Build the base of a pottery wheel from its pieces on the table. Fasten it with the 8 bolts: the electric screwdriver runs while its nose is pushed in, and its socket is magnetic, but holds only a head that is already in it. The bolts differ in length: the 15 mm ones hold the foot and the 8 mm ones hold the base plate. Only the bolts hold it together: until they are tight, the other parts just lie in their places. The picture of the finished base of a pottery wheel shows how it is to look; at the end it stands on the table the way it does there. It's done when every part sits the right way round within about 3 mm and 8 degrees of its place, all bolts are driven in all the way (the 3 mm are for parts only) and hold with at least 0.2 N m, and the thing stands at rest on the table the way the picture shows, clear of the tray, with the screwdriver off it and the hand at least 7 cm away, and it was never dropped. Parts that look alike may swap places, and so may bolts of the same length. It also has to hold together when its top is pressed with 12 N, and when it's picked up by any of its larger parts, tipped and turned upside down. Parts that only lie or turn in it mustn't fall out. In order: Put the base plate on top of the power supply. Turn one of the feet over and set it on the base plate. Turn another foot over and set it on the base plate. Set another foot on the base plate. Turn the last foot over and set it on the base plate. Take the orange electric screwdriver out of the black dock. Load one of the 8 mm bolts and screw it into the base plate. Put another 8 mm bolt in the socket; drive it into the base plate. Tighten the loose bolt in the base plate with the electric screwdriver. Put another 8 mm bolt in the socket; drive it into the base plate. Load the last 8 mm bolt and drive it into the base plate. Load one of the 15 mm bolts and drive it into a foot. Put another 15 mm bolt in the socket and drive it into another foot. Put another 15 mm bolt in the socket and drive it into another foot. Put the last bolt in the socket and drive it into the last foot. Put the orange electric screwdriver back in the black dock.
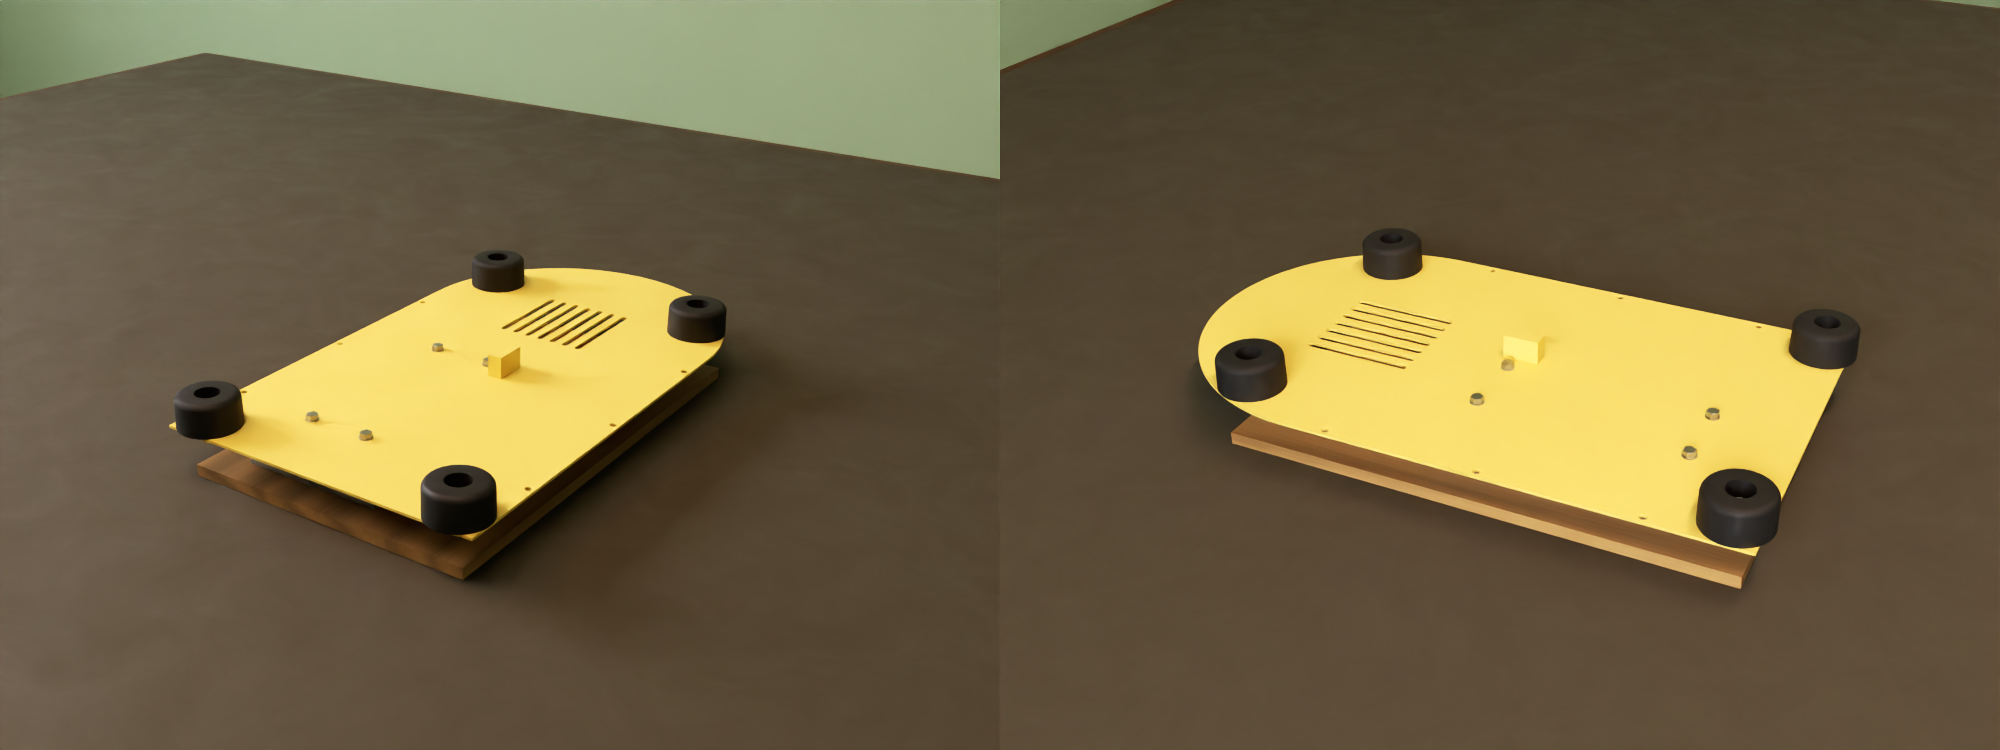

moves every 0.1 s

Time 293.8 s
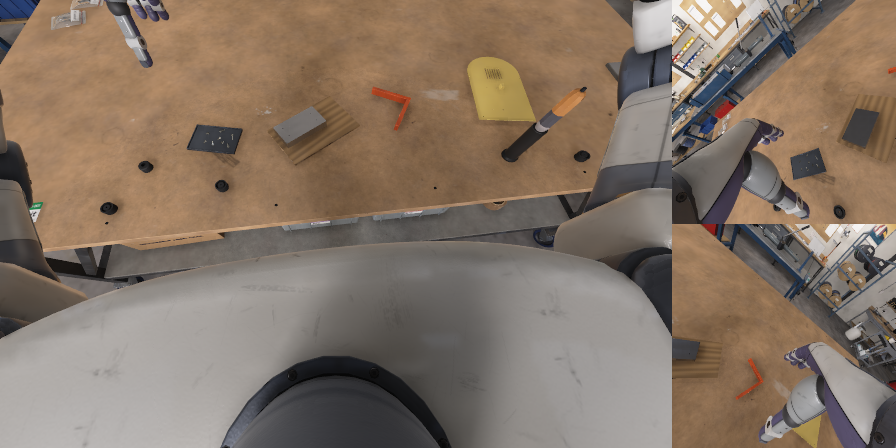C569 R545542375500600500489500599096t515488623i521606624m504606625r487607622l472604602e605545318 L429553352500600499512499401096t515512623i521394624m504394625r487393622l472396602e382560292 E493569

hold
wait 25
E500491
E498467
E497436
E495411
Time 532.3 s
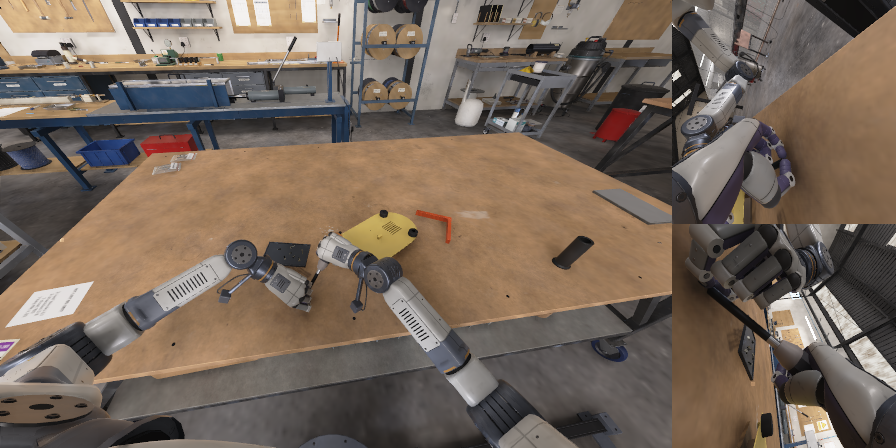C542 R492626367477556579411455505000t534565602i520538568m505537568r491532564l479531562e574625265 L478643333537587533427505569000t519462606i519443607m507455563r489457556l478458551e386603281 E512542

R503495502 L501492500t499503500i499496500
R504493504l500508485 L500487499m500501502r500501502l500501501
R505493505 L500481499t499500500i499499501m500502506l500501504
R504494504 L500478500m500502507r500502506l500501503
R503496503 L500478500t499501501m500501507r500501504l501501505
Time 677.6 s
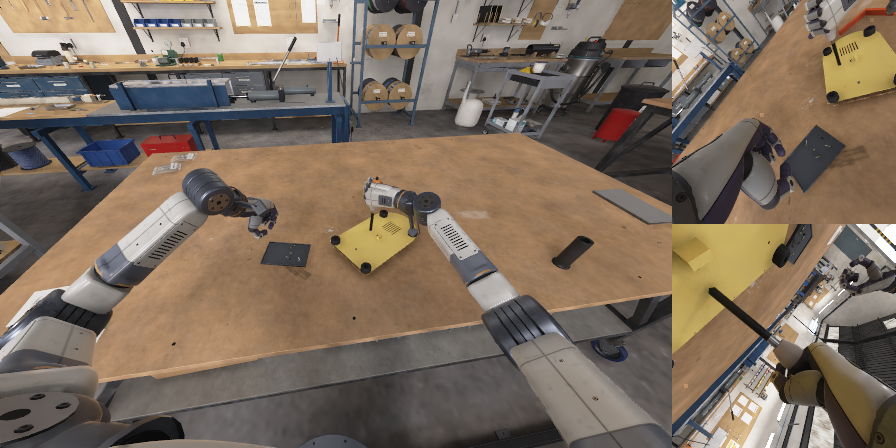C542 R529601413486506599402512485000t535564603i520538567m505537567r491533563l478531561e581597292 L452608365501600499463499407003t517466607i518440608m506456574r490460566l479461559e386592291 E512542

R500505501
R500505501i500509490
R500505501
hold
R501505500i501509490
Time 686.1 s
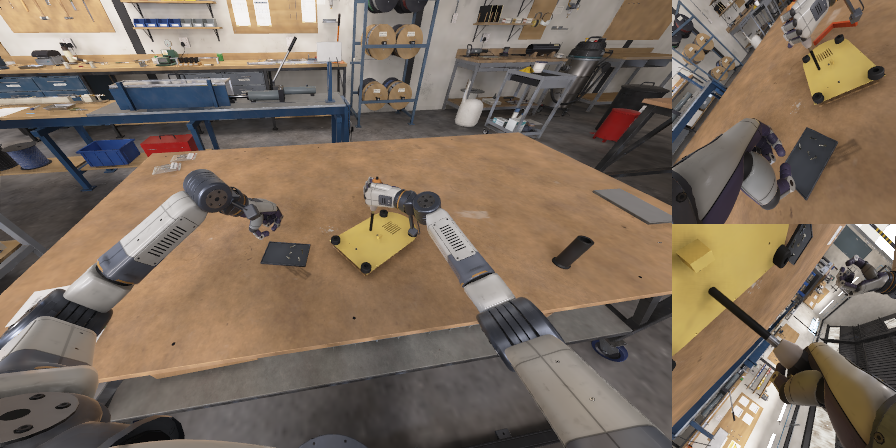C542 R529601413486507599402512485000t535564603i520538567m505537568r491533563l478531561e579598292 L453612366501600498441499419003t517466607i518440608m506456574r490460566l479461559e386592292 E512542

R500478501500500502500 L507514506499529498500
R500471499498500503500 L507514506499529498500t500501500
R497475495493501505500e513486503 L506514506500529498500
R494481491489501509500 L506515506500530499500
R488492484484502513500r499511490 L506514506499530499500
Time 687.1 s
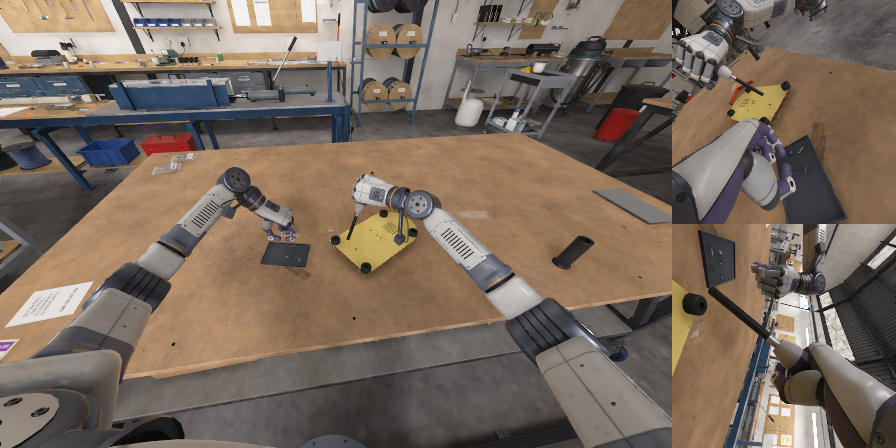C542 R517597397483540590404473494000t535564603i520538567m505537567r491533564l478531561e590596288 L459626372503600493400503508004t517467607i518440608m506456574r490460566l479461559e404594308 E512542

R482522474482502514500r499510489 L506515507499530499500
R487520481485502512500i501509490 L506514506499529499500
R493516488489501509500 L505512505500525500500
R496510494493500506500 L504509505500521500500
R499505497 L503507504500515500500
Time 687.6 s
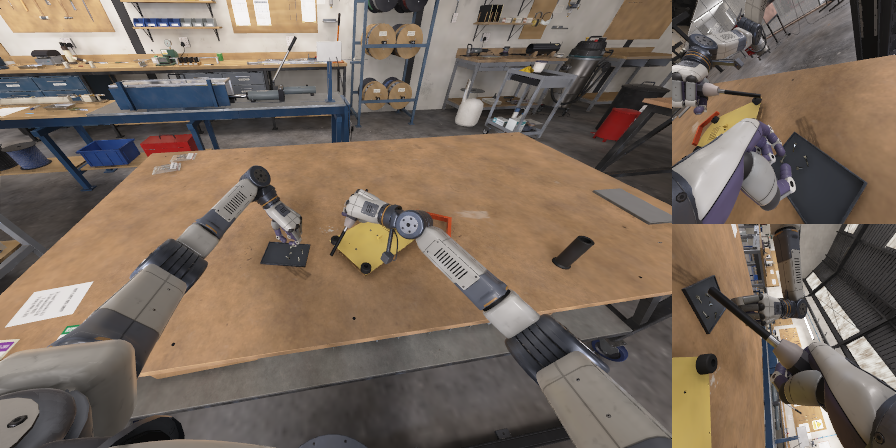C542 R511607388476555580410456504000t535564603i520538567m505537567r491533564l478531561e590601284 L462632375501600491414505551004t517467607i518440607m506456574r490460566l479461559e420589319 E512542

L503504502500510500500
L501502501500505500500
L500501500
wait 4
Ri500509490
hold
hold
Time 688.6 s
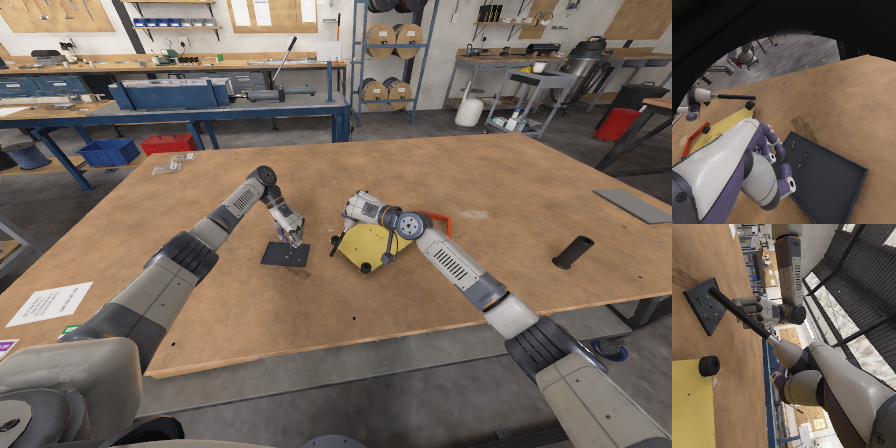C542 R511607388476556580411455504000t535564603i520538567m505537567r490533564l478531561e590602284 L462633376500600491419506559004t517467607i518440607m506456574r490460566l479461559e424587321 E512542

Rr498510489
hold
hold
Ri501509490
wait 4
Rr499510489 L499505498
L496513496
Ri502509490 L495521496
L496524496
L498521497
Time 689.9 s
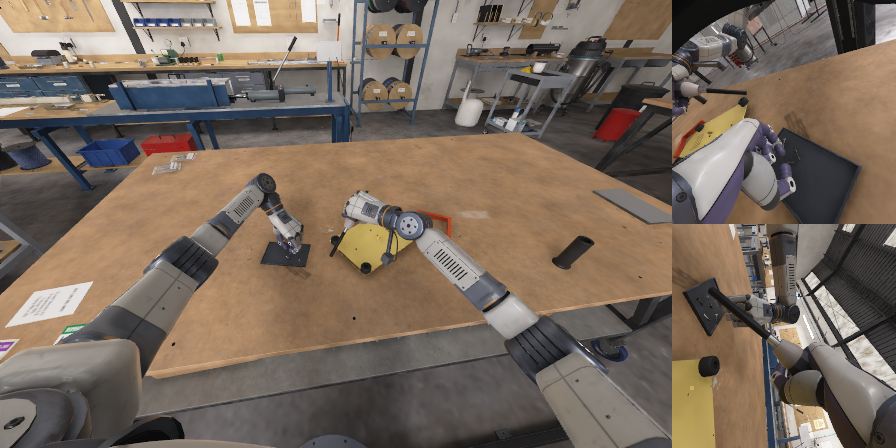C542 R511607388476556580411455504000t535564603i520538567m505537567r491533564l478531561e590602284 L461640375501600491419506558004t517467607i518440607m506456574r490460566l479461559e424590319 E512542

L499513498
Rm500509490 L500506500
hold
hold
Rl500509487
Ri501509491
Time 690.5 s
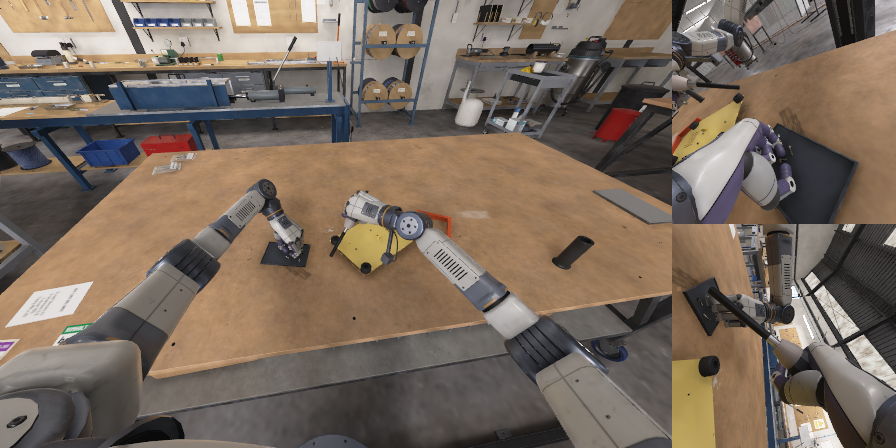C542 R511607388476556580411455504000t535564603i520538567m506537567r491533564l478531561e590602284 L461644374500600491419506558004t517467607i518440607m506456574r490460566l479461559e424591319 E512542

Rr499510488
L500500499
L500501499
L500502500
L500502500t500497500i500502501
Lt500498499i500502499m500500499l500500499
Ri500509490 Lt500497499i500503499m500500497r500500497l500500497
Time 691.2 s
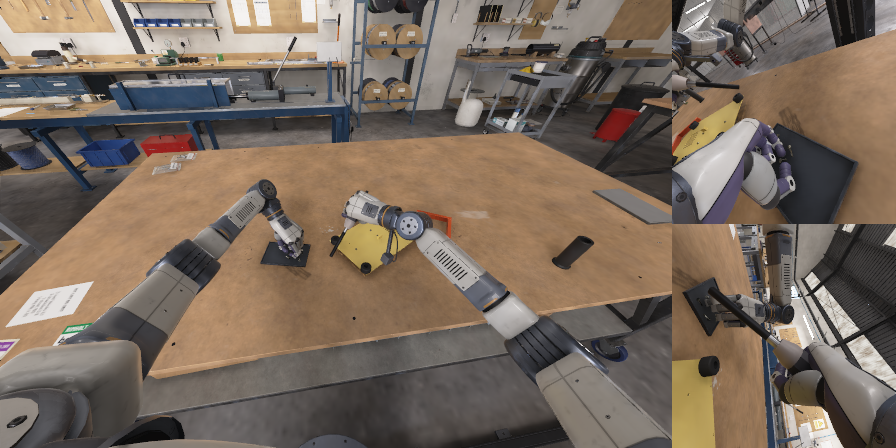C542 R511607388476556580411455504000t535564603i520538568m506537567r491532563l478531561e590602284 L461644375500600491419506558001t517465606i518441608m506456574r490460566l479461559e424591319 E512542

Rl500508486
Lm500500497r500500497
Li500501500m500500497r500500497l500500498
Ri501509490r499510489 L500501500m500500497l500500498
Lt500499500i500501500m500500497r500499498l500499498
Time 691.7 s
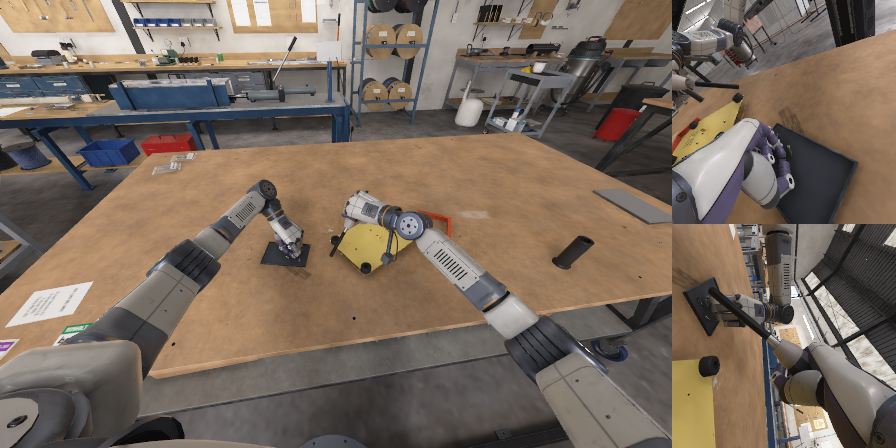C542 R511607388476556580411455504000t535564603i520538568m506537567r491533563l478531561e590602284 L461645374500600491419506558000t517463605i519443607m506456569r490460561l479460555e425591319 E512542

Li500501500r500499498
Lt500499500i500501500l500499499
Lt500499500i500501500r500499499
L500501499
L500502499i500501500
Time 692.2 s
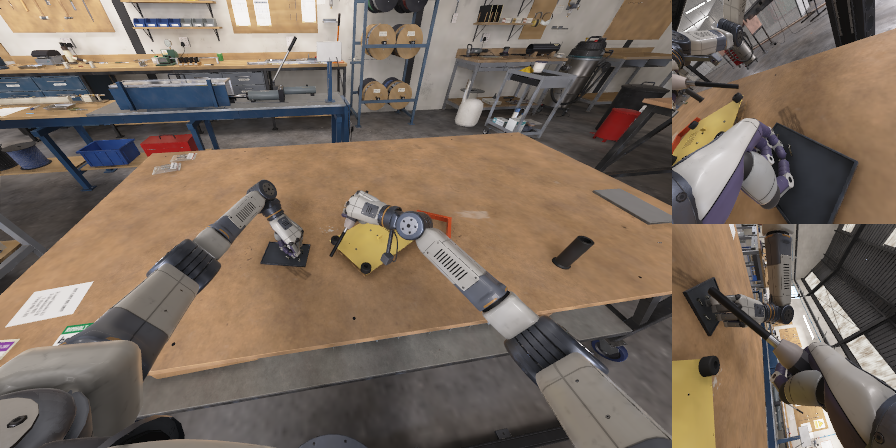C542 R511607388476556580411455504000t535564603i520538568m506537567r491533563l478531561e590602284 L461645374500600491419506559000t518462604i519444607m506456567r490458559l479459554e425591319 E512542

Lt500499501m500499499
L500501500
Li500501500
Ri502509490 Lt500499500
L500502500
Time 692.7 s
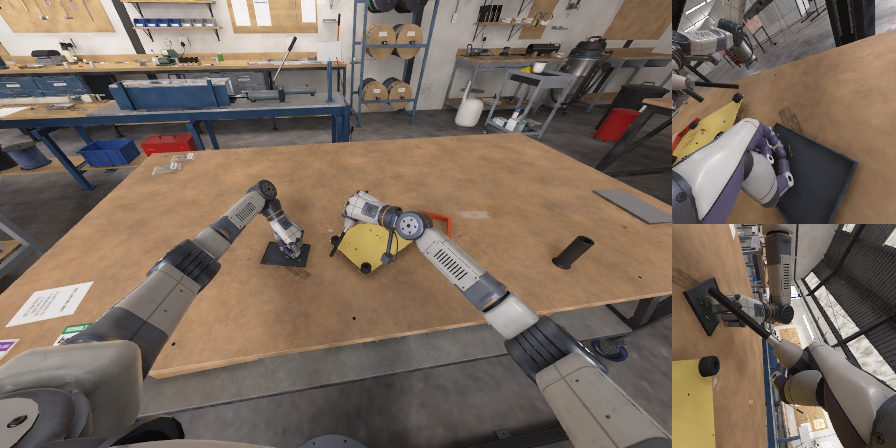C542 R511607388476556580411455504000t535564603i520538568m506537567r491533563l478531561e590602284 L461645374500600491419506558000t518460605i519445607m506456566r490458559l479459554e425591319 E512542

Li500501500
hold
L500501500
hold
hold
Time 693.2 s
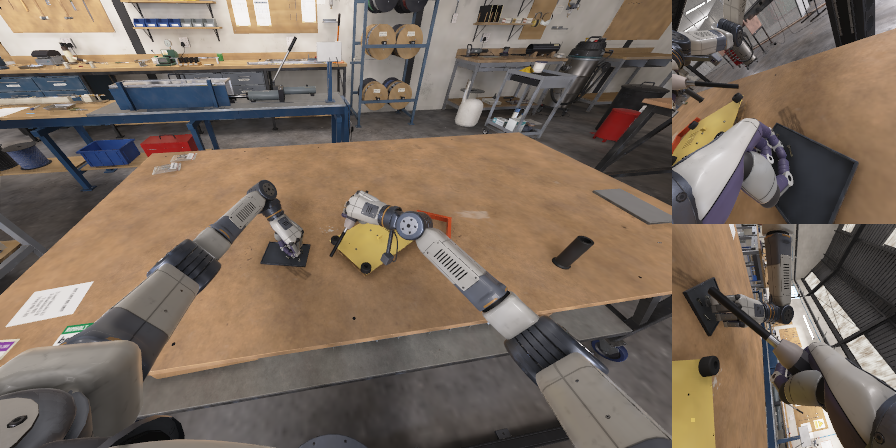C542 R511607388476556580411455504000t535564603i520538568m506537567r491533563l478531561e590602284 L461645374501600491419506559000t518460604i519446606m506456566r490458559l479459554e425591319 E512542

Ri501509490
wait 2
L500500500t500498500i500502499r500500499l500500499
L500499500m500500499r500499498
L500496500m500500498l500499498
L500491500t500498499i500503499r500499498
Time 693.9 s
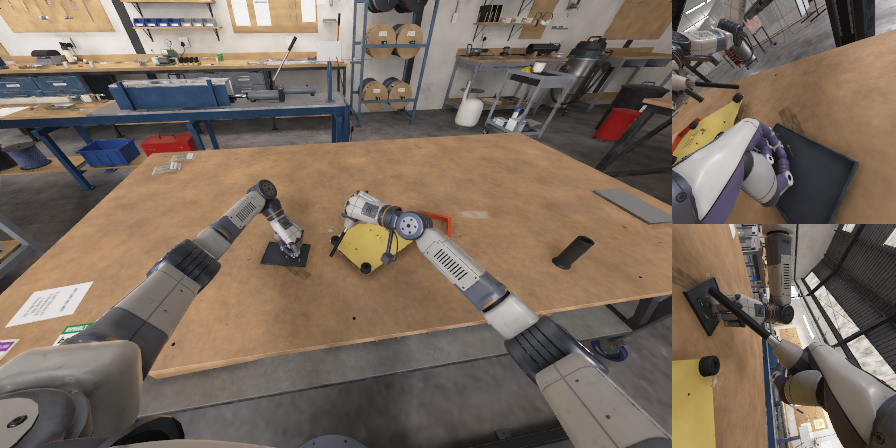C542 R511607388476556580411455504000t535564603i520538568m506537567r491533563l478531561e590602284 L461644374500600491419506559000t518459605i519446607m506456565r490457558l478459553e424591319 E512542

L501486501m500500498
Ri500509490 L502482503t501497499l500500499
Rl501508485 L503481504r499500499
L503482504
L503486503m500499500
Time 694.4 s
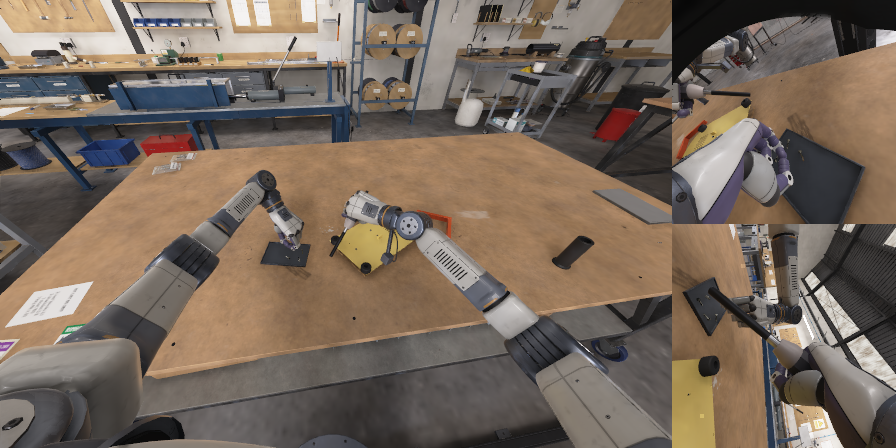C542 R511607388476556580411455504000t535564603i520538568m506537567r491532563l478531561e590602284 L462636376500600491419506559000t518459605i519446607m506456563r490457556l478458551e424588320 E512542

Li501503499
hold
L500500500
Lt500496498i500504498
Ri501508489
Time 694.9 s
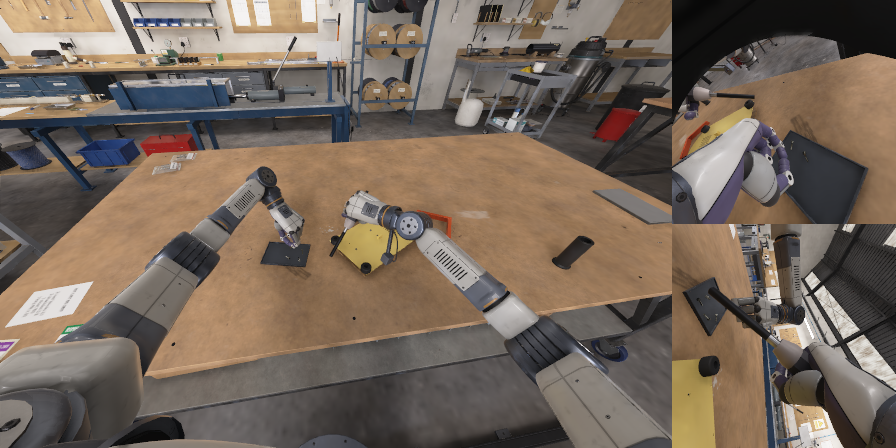C542 R511607388476556580411455504000t535564603i520538568m506537567r491532563l478531561e590602284 L462634376500600491419506559000t518459605i519446607m506455563r489457556l478458551e425587321 E512542

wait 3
Ri501509490l500509486
Rr498511490
hold
hold
Rm499509491
hold
R498501498 L501500497501500499500
R496504495 L503500492502500498500
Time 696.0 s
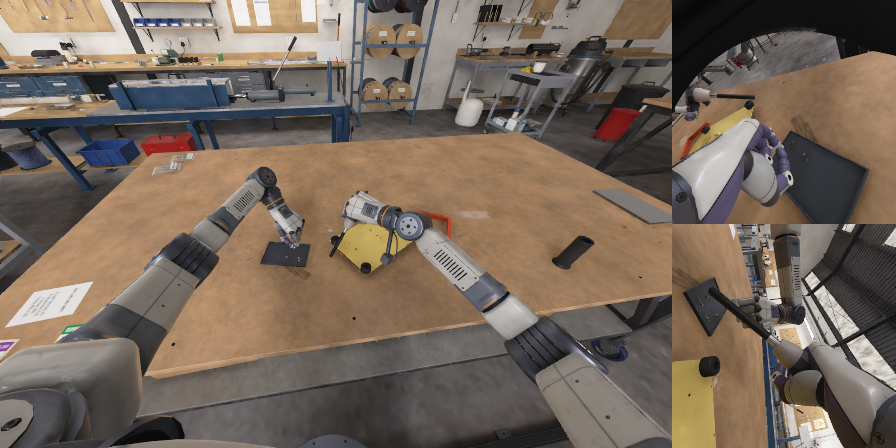C542 R510608388476556579411455504000t535564603i520538567m505537568r490533564l478531561e590602284 L463634376501600492419506559000t518459605i519446607m506455563r489457556l478458551e424588320 E512542

R492508491r499510489 L505501483505501496500
R490511487i502509490 L507502474508502493500
R488512485m500509490 L511503464511502491500
R487513484 L513503456513502489500
R486514483 L515504451514503488500
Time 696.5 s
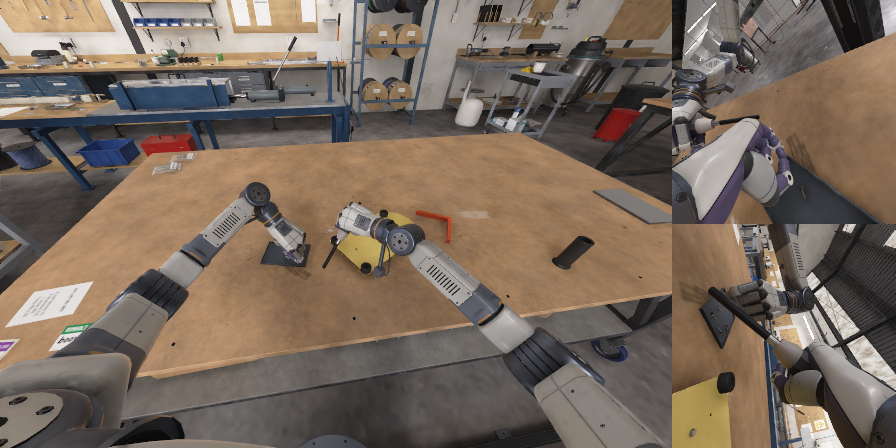C542 R505614381476556580411455504000t535564603i521538567m505537567r491533564l478531561e589606281 L468636360514599509422506562000t518459605i519446607m506455563r489457556l478458551e409600307 E512542

R485516482i501509490 L516504450514503487500
R485515482499500500500 L516505451514503488500e466515455
R486514483 L514506453513503488500
R486512484 L513508457512503489500
R487511485 L511511466510502491500
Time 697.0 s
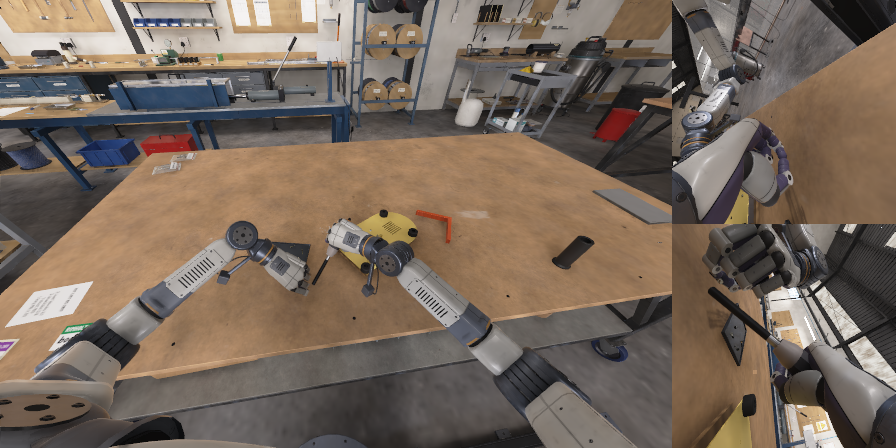C542 R498621373476556579411455504000t535564603i520538567m505537567r491533564l478531561e586613275 L476638338533590529426505567000t518459605i519446607m506455563r489457556l478458551e393607285 E512542

R489510487 L508514477507502494500
R492509490 L504515488
R493507493 L502513495501501498500
R495505494 L501509498
R496503495
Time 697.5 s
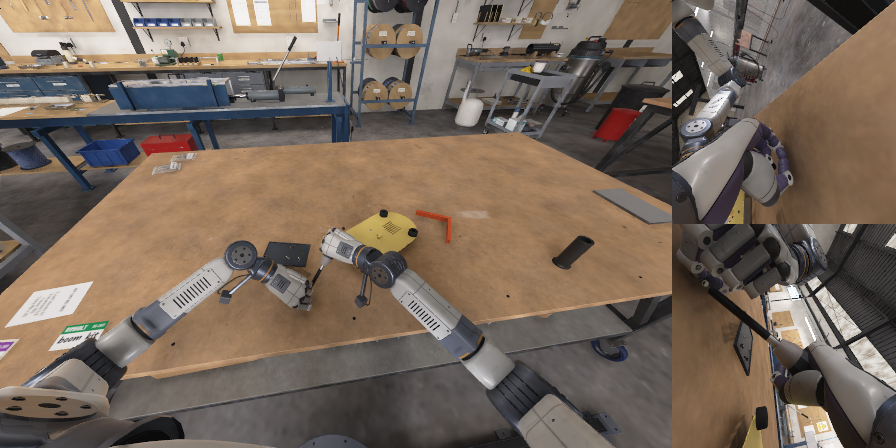C542 R494625368476556579411455504000t535564603i520538567m505537567r491533564l478531561e582618271 L478644334538586533427505568000t518459605i519446607m506455563r489457556l478458551e391610277 E512542

R497502496m500509490
Rl500508487 L499501500
Ri500509490
hold
Rr499510489
hold
Ri501509490
hold
hold
hold
Rl500508486
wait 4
R499500499
hold
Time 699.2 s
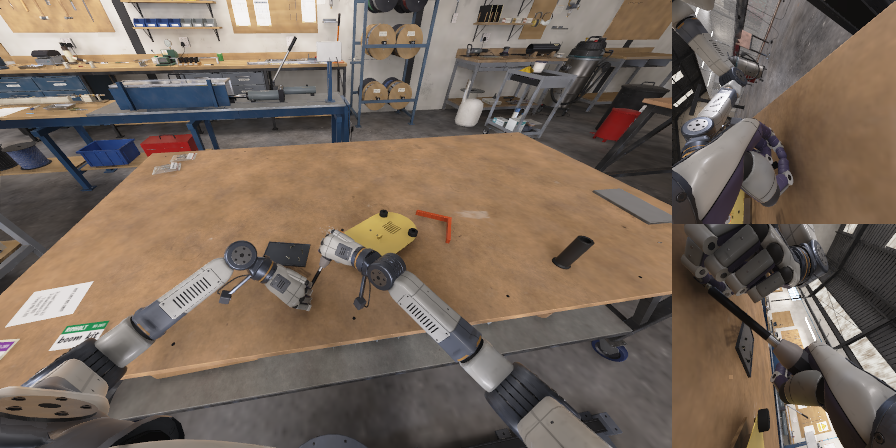C542 R493625368476556579411455504000t535564603i520538567m505537567r491533564l478531561e582619270 L478644334538586533427506569000t518459605i519446607m506455563r489457556l478458551e391610277 E512542

Ri502509490
R498501499
R497502498r499510488
R496504496
R496506496
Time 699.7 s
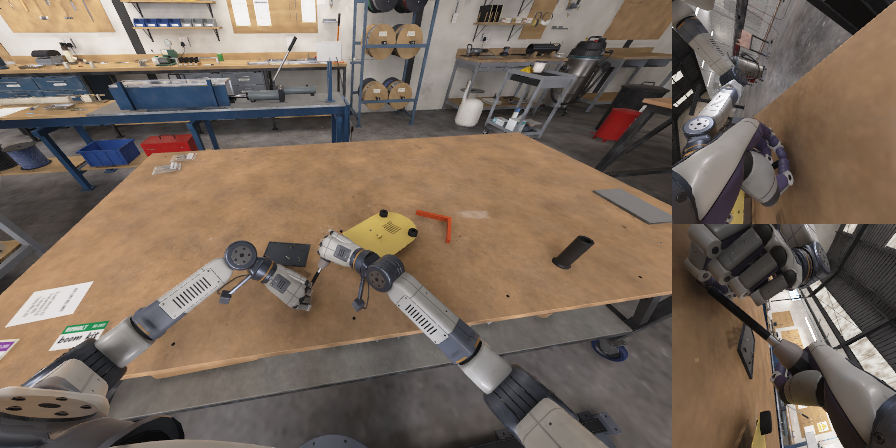C542 R492626367476556579411455504000t535564603i520538567m505537567r491532563l478531561e581619270 L478644334538587533427506569000t518459605i519446607m506455563r489457556l478458551e391610277 E512542

R495507495i501509490
R494508495 Lt499496498
hold
hold
Li501503499
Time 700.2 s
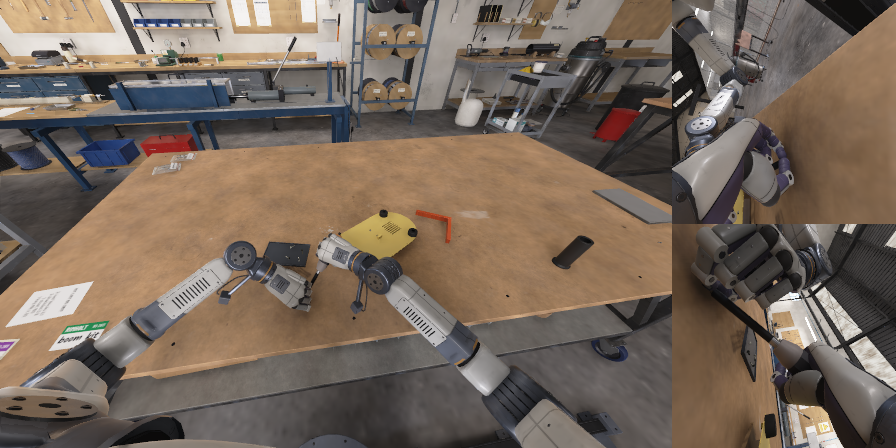C542 R491627366475556579411455504000t535564603i520538567m505537567r491532563l478531561e580620270 L477644333538587533427505569000t519459605i519446607m506455563r489457556l478458551e391610277 E512542

R497504497
R498503498
R499501499 Li500503499
R500500499r499511489 Lt499499499i500501499
R500500499 Lt500501500i500499500
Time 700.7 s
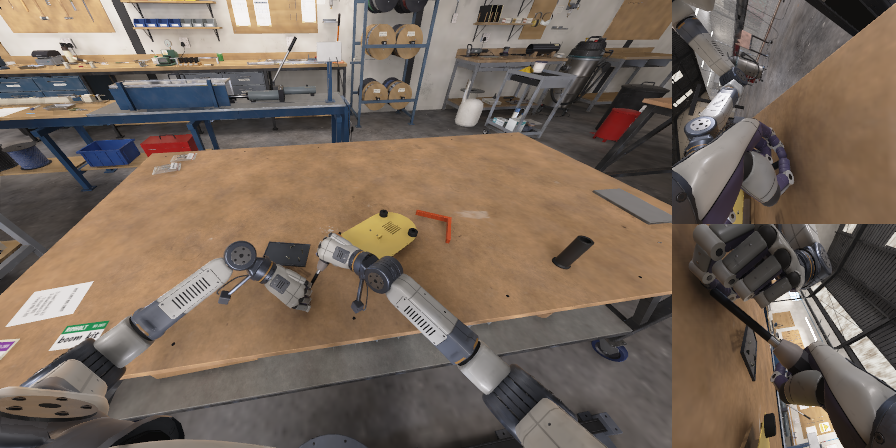C542 R492627367475557579411455504000t535564603i520538567m505537567r491532563l478531561e581619270 L478644333538587533427505569000t519459605i519446607m506455563r489457556l478458551e391610277 E512542

R500500499l501509486 Lt500503500i500498500
R500500499 L501500501t500501500i500499500
R500500500 L501499501t500503501i500497501
R500499500 Lt500505502i500496501
R501497501 L501496501t499506502i499496501
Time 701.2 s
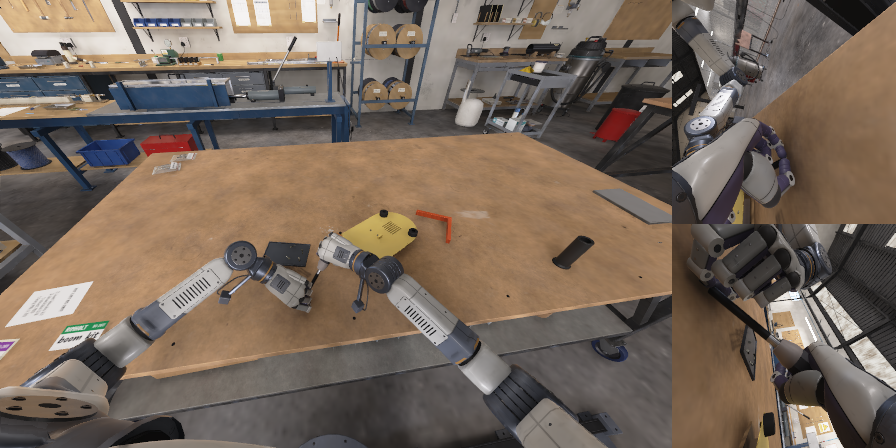C542 R492627367475556579411455504000t535564603i520538567m505537567r491533563l479531561e581619270 L478644333538587533427505569000t519462605i520443607m506455563r489457556l478458551e391610277 E512542

R503495503i500509490 L501493501i499497500
R504493504 L500488500t499502500m500501502r500501502l500500501
R504493505l500508486 L500482500m500502506l501502503
R504494504 L500478500m500502507r500502506l501502506
R503496503 L500477500m500501507r500501504l500501503
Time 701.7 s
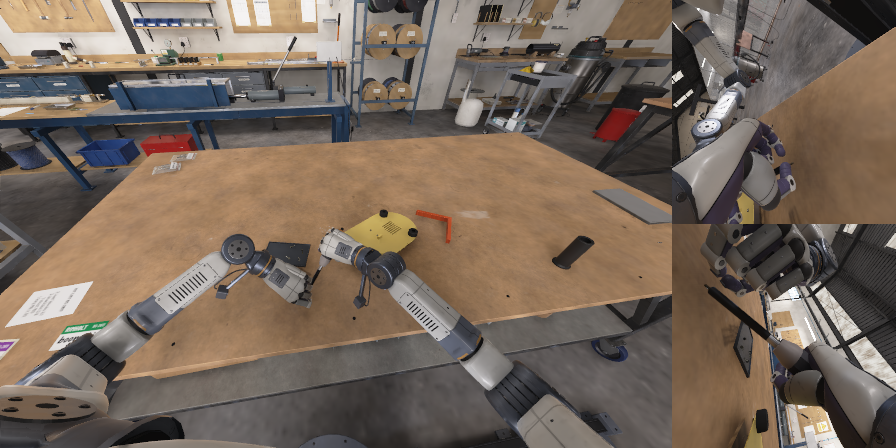C542 R493624368476556579411455504000t535564603i520538567m505537567r491533563l478531561e582618271 L478637334538587533427505569002t518466606i519440607m506457568r490459559l478460554e390608279 E512542

L499484500m500500505l500500502
Li499500501m500500502r500500502l500500502
Ri501509490 Lm500500502
Lr500500502
Lr500500502l501500502
Lm500499501r500500502
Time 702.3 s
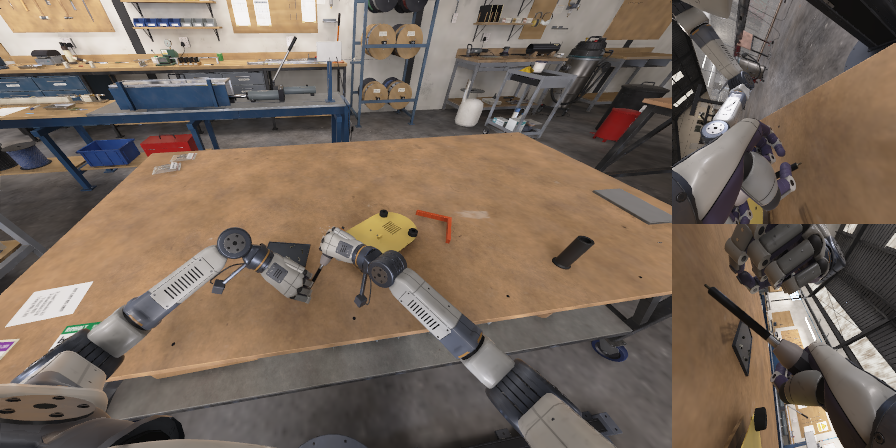C542 R494624369476556579411455504000t535564603i520538567m505537567r491533563l478531561e582618271 L478633334538587533427505569002t518466606i518440608m506457573r490459563l478460558e390607280 E512542

Lr500500502
hold
Rm500509491
Rr498510489
hold
Ri502509490
hold
Rl500508486
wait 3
Rm500509490
Ri501509491
hold
Rr499511489
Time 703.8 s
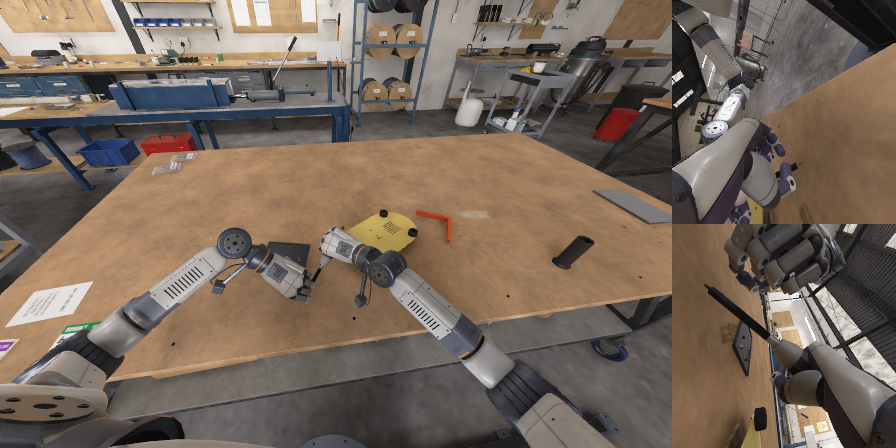C542 R494624369476556579411455504000t535564603i520538568m506537568r490532563l478531561e582618272 L478633334538587533427505569003t518466606i518440608m506456574r490459566l479460559e390607280 E512542

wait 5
Ri500509490
hold
hold
hold
Ri501509490
hold
hold
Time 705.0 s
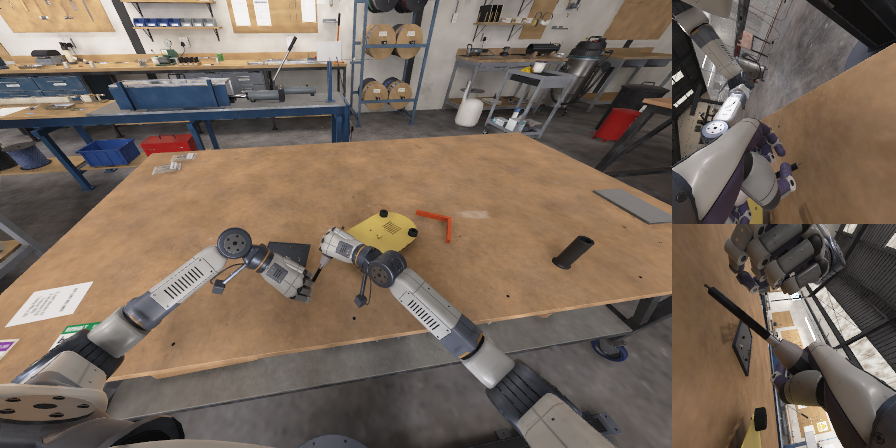C542 R494624369476556579411455504000t535564603i520538568m506537568r491533563l478531561e582618272 L478633334538587533427505569003t518466606i518440608m506456574r490459566l479460559e390607280 E512542

hold
L500499501500498500500
Rm499509490 L498497502499495500500
L496495504497491500500
L494493507495486499500
L492490511494481499500
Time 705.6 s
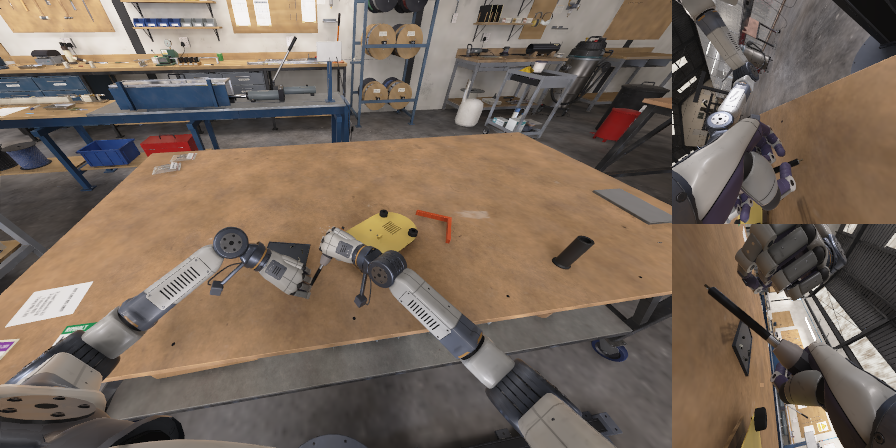C542 R494624369476556579411455504000t535564603i520538568m505537568r491533563l478531561e582618272 L477632335535588534422507562003t518466606i518440608m506456574r490459566l479460559e388606279 E512542

L489488513492476499500
R500496500 L488487515492474499500
R500490500500500499500i502509490m500509490 L488487515491473499500
R500480500 L488487516492473499500
R500470499501500499500 L488486516492473499500
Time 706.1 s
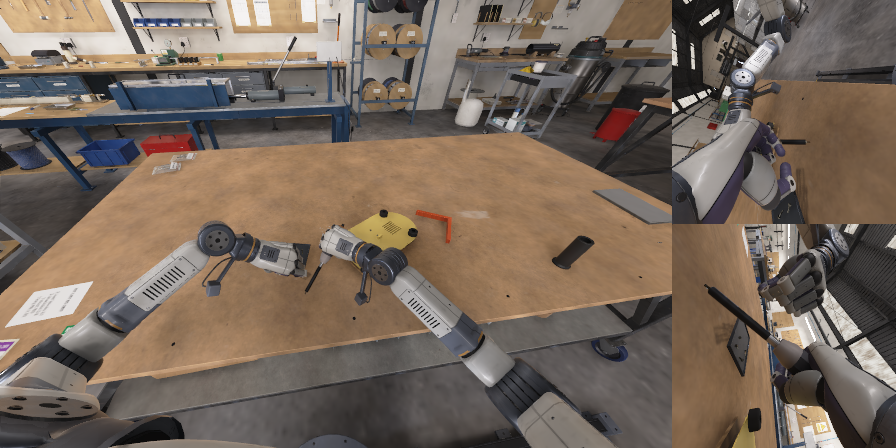C542 R494620369476556580410456504000t535564603i520538568m505537568r491533563l478531561e582617272 L470626343520592533403515518003t518466606i518440608m506456574r490459566l479460559e384603276 E512542

R499460499501500499500 L488486515492473498500
R499452498501500498500e494493511 L488486516491473499500
R499449499502500498500 L488487517491473499500e501500503
R500448501503500497500 L488487517491472499500
R504452507505500496500i501509490 L488487517492472499500
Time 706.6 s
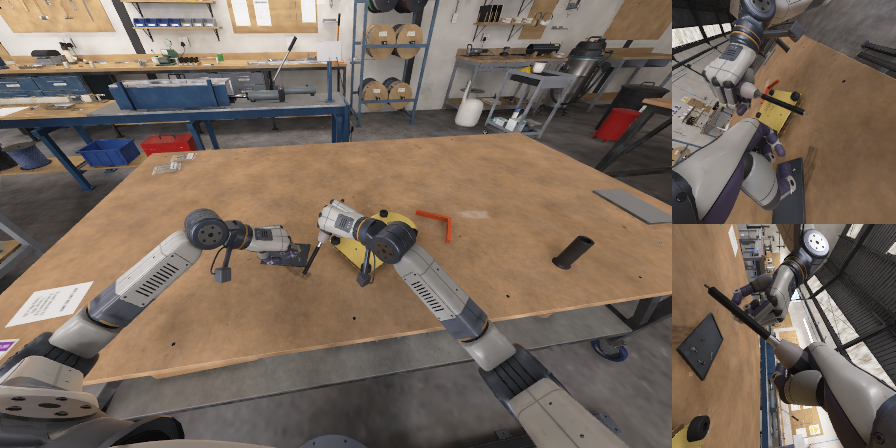C542 R494598369478553582409458502000t535564603i520538568m505537568r491533563l478531561e580613278 L464619351508597524406516469003t518466606i518440608m506456574r490459566l479460559e384602277 E512542

R508456513508499493500 L488487516492473499500
R513463522511498490500 L488488516491473499500
R517470530514498488500 L488488516491473499500
R520473536517498486500 L487487517491473499500
R522477539520498484500m500509490 L487487517492473499500
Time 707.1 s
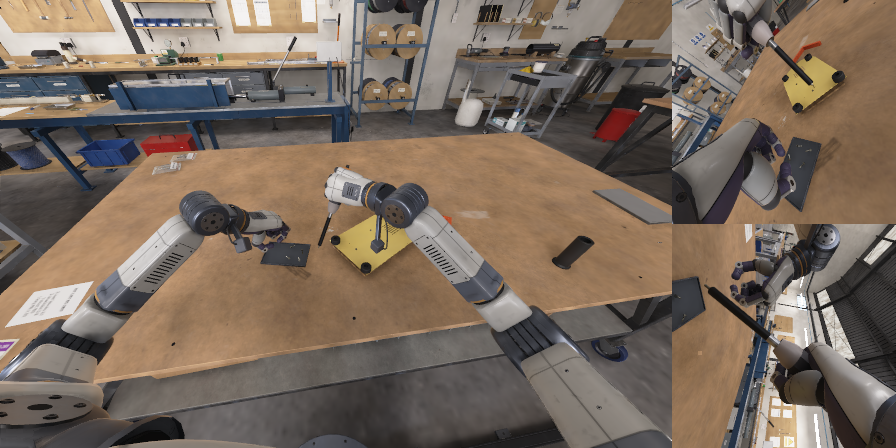C542 R499581379483540590404473494000t535564603i520538568m505537568r491533563l478531561e586598289 L458614358501599513428510432003t518466606i518440608m506456574r490459566l479460559e387601283 E512542

R522481538520497484500 L488488516492474499500
R521488535520497484500i500509490 L489489514493477499500
R516500528517498486500 L491491511494482500500
R511514519514499488500 L494494507496488500500
R505528510510499491500 L497497504498493500500
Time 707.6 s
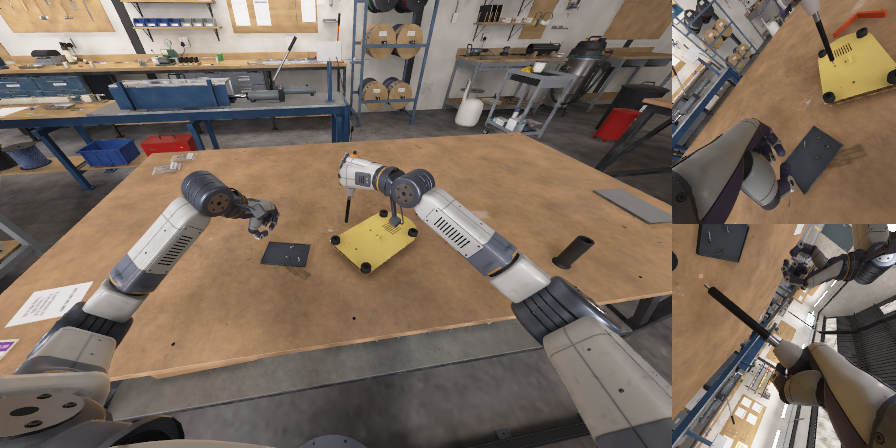C542 R509576397487511598401505486000t535564603i520538568m505537568r491533563l478531561e591586293 L452608364500600500460500408003t518466606i518440608m506456574r490459566l479460559e391600291 E512542

R501538502506499495500l501508485 L498499502499497500500
R498540498503499497500
R498536497502500498500
R499526498
R499518498i501508489
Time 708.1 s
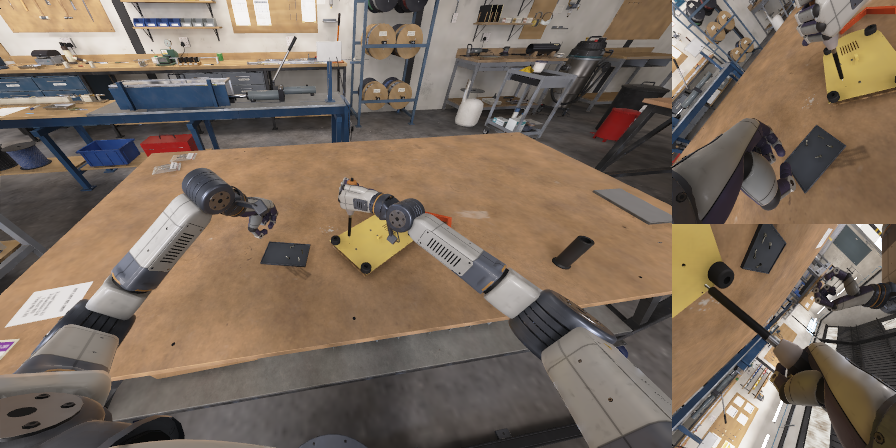C542 R509593397486504599402512486000t535564603i520538568m505537567r491533563l478531561e591592290 L451608365500600499463499407003t518466606i518440608m506456574r490459566l479460559e392600291 E512542

R500509499e498505498
hold
R500500500
Ri501509490l500509486
hold
hold
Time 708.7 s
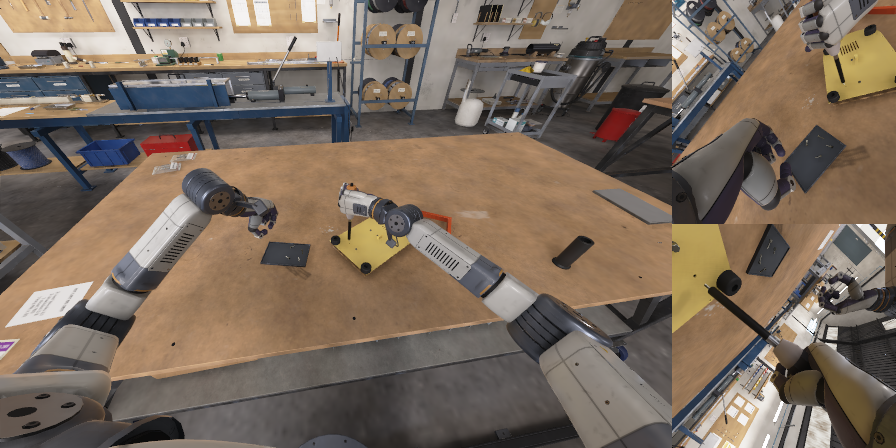C542 R509595397486504599402512486000t535564603i520538567m505537567r491533563l478531561e590593290 L452608365500600499463499407003t518466606i518440608m506456574r490459566l479460559e392600291 E512542

hold
hold
hold
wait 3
R500500499
R501502499
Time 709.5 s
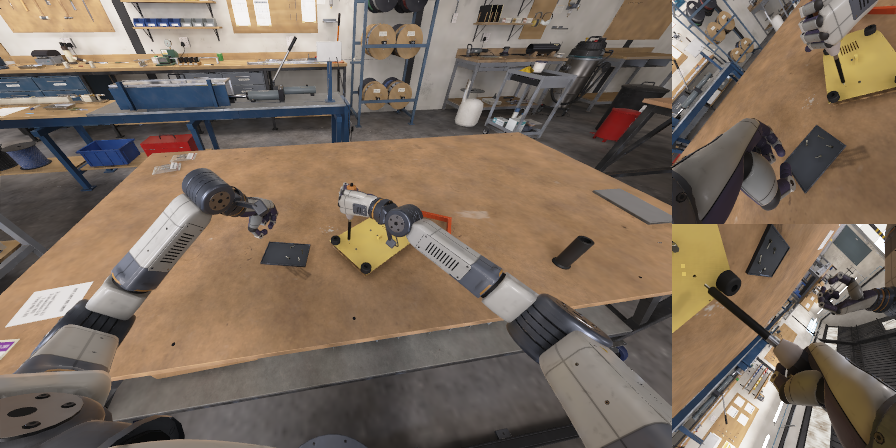C542 R509596397486504599402512486000t535564603i520538567m505537567r491533563l478531561e590593290 L451608365500600499463499407003t518466606i518440608m506456574r490459566l479460559e392600291 E512542

R501504498
R501505498
R501506499500499500500
R501506500
R501504500
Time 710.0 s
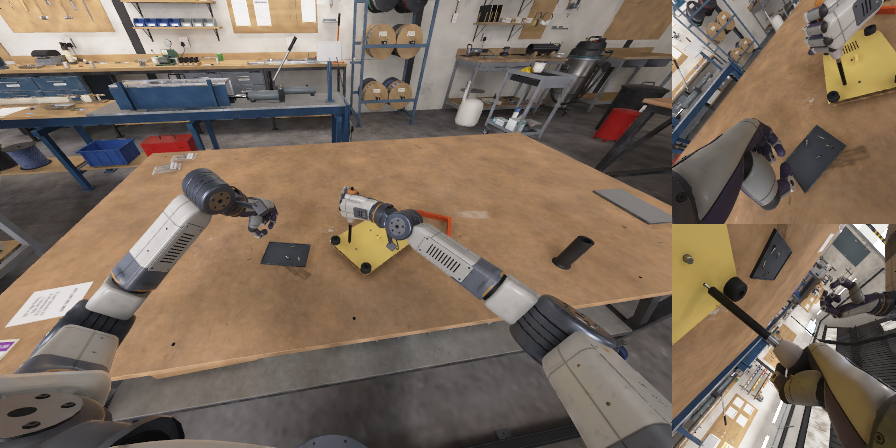C542 R509598396486504599402512485000t535564603i520538567m505537567r491533563l478531561e591593289 L451608365500600499463499407003t518466606i518440608m506456574r490459566l479460559e392600291 E512542

R500503499
R500502500
R500501500
hold
hold
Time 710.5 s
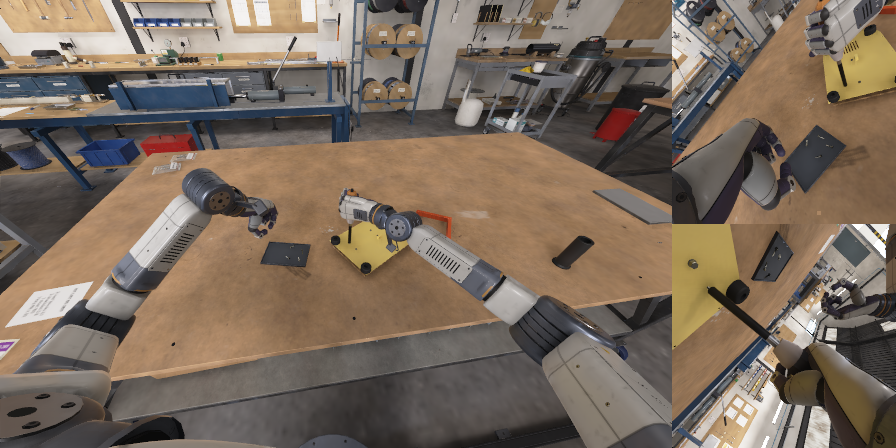C542 R509599396485504599402512485000t535564603i520538567m505537567r491533563l478531561e591594289 L451608365500600499463499407003t518466606i518440608m506456574r490459566l479460559e392600291 E512542

hold
hold
Ri502509490
Rl500509487
hold
Ri501509490
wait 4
Rl500508486
R500500501
hold
R500501501
hold
Ri500509490
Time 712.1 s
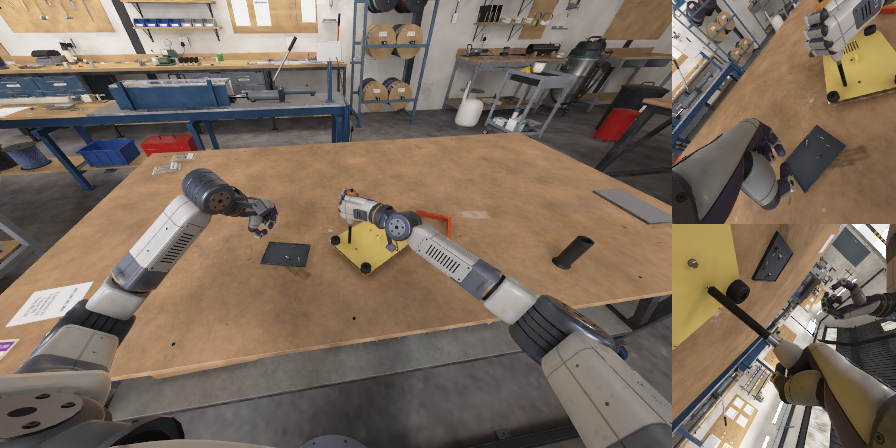C542 R509600397485504599402512485000t535564603i520538567m505537567r491533563l478531561e591594289 L451608365500600499463499407003t518466606i518440608m506456574r490459566l479460559e392600291 E512542

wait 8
Ri501509490
hold
hold
R500501500
R500503501
R500504501
R500506501
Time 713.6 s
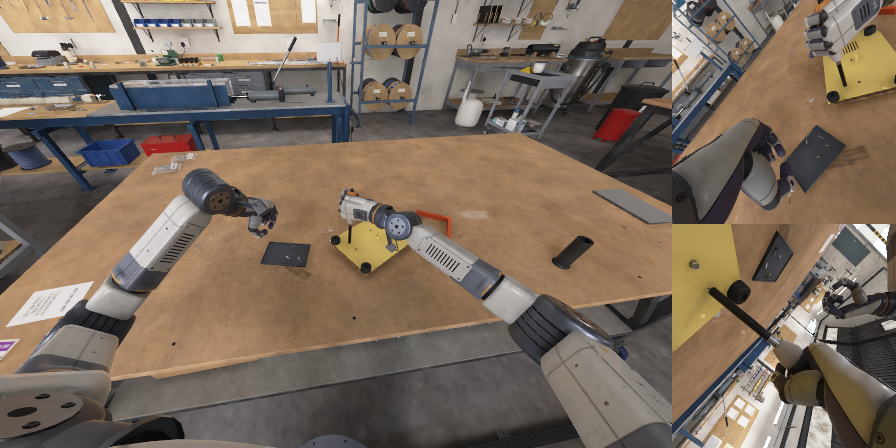C542 R509600397486505599402512485000t535564603i520538567m505537567r491533563l478531561e591594290 L452608365500600499463499407003t518466606i518440608m506456574r490459566l479460559e392600292 E512542

R500506501i502509491
R500506501
R500505500
R500505500
hold
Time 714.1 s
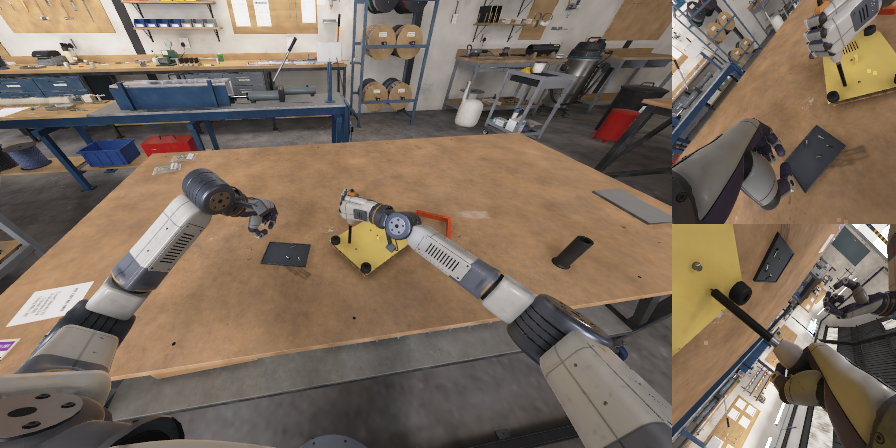C542 R509601398486506599402511485000t535564603i520538568m505537567r491533563l478531561e590594290 L452608365500600499463499407003t518466606i518440608m506456574r490459566l479460559e392600292 E512542

Rm500509491
R500502499i501509490
R500499498
R499499498
R499500498
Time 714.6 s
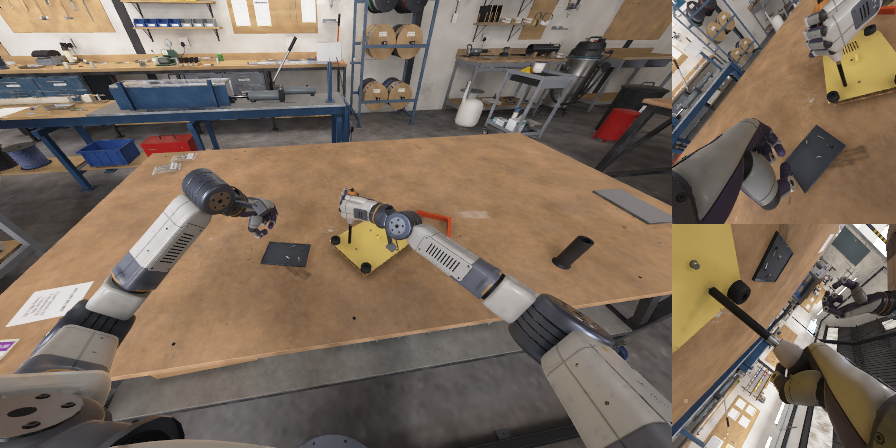C542 R509600397486506599402511485000t535564603i520538568m506537568r491533563l478531561e591593290 L452608365500600499463499407003t518466606i518440608m506456574r490459566l479460559e392600291 E512542

R499500498501500500500
R500501499
hold
Rm500509490
Ri500509490
hold
hold
Ri501509490
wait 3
R500503500
